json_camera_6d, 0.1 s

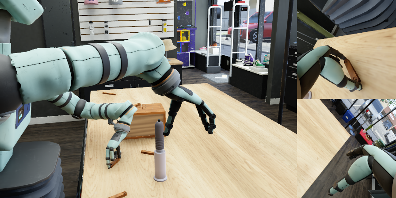R 90 70 658, 3 96 26, 98 -7 16, 81, tips 13 -10 103, 18 89 104, 3 89 105. L -134 242 1124, 3 96 27, 39 -26 88, 46, tips 13 1 105, 12 -79 105, 5 -37 62. Base. Camera 543, -3 -96 -27
{"right": {"position": [0.090, 0.070, 0.658], "rotation": [-0.171, -0.256, 0.951, 0.985, -0.072, 0.158], "gripper": 0.081, "thumb": [0.013, -0.010, 0.103], "index": [0.018, 0.089, 0.104], "middle": [0.003, 0.089, 0.105]}, "left": {"position": [-0.134, 0.242, 1.124], "rotation": [-0.920, -0.083, 0.383, 0.391, -0.263, 0.882], "gripper": 0.046, "thumb": [0.013, 0.001, 0.105], "index": [0.012, -0.079, 0.105], "middle": [0.005, -0.037, 0.062]}, "base": [0.000, 0.000, 0.000]}

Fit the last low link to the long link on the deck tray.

{"right": {"position": [0.090, 0.070, 0.658], "rotation": [-0.171, -0.258, 0.951, 0.985, -0.075, 0.157], "gripper": 0.081, "thumb": [0.013, -0.010, 0.103], "index": [0.018, 0.089, 0.104], "middle": [0.003, 0.089, 0.105]}, "left": {"position": [-0.134, 0.242, 1.124], "rotation": [-0.920, -0.083, 0.383, 0.391, -0.263, 0.882], "gripper": 0.043, "thumb": [0.013, -0.001, 0.105], "index": [0.012, -0.077, 0.106], "middle": [0.005, -0.037, 0.062]}, "base": [0.000, 0.000, 0.000]}
